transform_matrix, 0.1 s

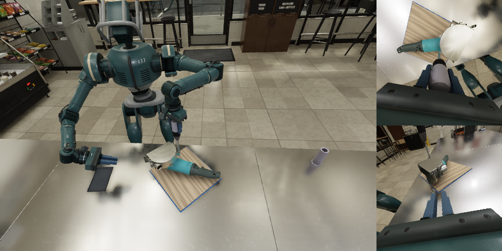R 510 -129 906, 3 92 -39, 100 -3 2, 12. L 485 197 1044, 0 -1 -100, -75 -66 1, 38. Base. Camera 1115 198 1618, -74 7 -67, 14 99 -6
right matrix: -0.004 1.000 0.031 0.510 0.390 -0.027 0.921 -0.129 0.921 0.015 -0.389 0.906; gripper: 0.012
left matrix: 0.663 -0.748 -0.002 0.485 -0.748 -0.663 -0.007 0.197 0.004 0.006 -1.000 1.044; gripper: 0.038
base: 0.000 0.000 0.000

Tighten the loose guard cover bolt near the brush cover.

right matrix: -0.002 1.000 0.031 0.510 0.389 -0.028 0.921 -0.129 0.921 0.014 -0.389 0.906
left matrix: 0.663 -0.749 -0.001 0.485 -0.748 -0.663 -0.007 0.196 0.004 0.006 -1.000 1.042; gripper: 0.000
base: 0.000 0.000 0.001
